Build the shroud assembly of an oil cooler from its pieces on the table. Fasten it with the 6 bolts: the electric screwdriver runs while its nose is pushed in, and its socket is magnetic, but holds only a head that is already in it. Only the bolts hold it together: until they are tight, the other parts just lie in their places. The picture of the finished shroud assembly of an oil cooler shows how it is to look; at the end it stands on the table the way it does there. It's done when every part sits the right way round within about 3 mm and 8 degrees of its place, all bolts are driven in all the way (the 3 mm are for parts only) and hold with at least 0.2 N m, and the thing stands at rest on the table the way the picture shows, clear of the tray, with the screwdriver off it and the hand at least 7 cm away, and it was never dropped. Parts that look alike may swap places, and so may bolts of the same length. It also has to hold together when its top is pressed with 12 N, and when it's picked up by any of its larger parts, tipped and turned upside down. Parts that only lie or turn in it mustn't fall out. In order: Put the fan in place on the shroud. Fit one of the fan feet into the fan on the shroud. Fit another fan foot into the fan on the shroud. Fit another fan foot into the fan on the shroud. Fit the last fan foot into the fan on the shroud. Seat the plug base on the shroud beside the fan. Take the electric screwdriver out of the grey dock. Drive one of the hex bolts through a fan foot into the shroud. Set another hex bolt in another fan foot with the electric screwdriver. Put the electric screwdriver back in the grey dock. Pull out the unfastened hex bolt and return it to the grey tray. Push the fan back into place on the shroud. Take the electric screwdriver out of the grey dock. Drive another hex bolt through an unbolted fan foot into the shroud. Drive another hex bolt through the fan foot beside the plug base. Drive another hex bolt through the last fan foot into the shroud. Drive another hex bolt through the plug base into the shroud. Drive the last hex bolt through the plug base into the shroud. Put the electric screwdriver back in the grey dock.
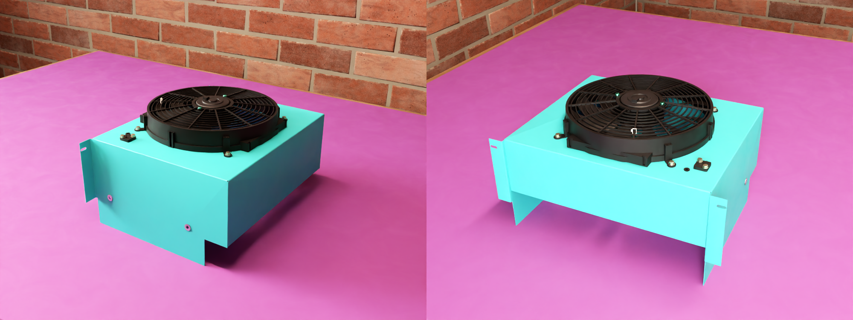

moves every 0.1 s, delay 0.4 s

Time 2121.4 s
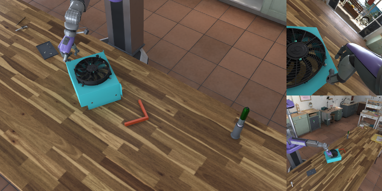C550 R400787553511599505445510417015t517521606i518565605m507536587r491532578l482532570e410734601

Rt500501498i501494497m500498496r500499496l501499496
Rt500504497i501495497m500498496
Rt501505498m500498496r500499496l501499496
Rt500502500i499505502m500501503r500501502l500501502
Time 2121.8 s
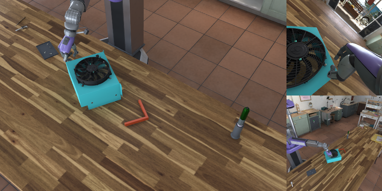C550 R400787553511599505445510417006t517528605i518562604m507536586r491532578l482532570e410734601

Rt500501501i499506503m500501503l499501504
Rt500500502
Rm500501502r500500502
Rl500500502
